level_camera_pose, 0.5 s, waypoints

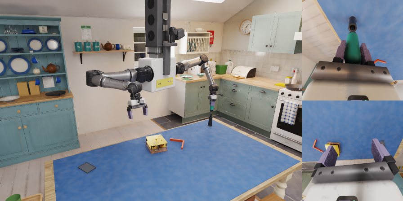R -85 459 1114, 9 98 -15, -84 0 -54, 94. L 634 664 1901, 0 100 0, -2 0 -100, 36. Base. Camera 912, 0 31 95, 100 1 0
R479615528509598485416500446094 L659666725500600500498500400036 B500500500

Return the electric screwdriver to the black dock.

L659676725500600500498500400000
